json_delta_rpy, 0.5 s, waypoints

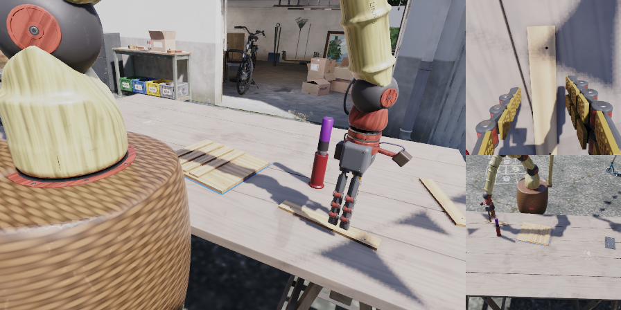R 395 -401 53, -1 0 -100, -98 19 1, 59. Base. Camera -223 -411 437, 82 41 -41, 46 -89 4

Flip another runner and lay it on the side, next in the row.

{"arm": {"position": {"x": 0.5, "y": 6.6, "z": -33.1}, "rotation": {"roll": -0.1, "pitch": -0.2, "yaw": 0.0}, "grip": 0.39}}
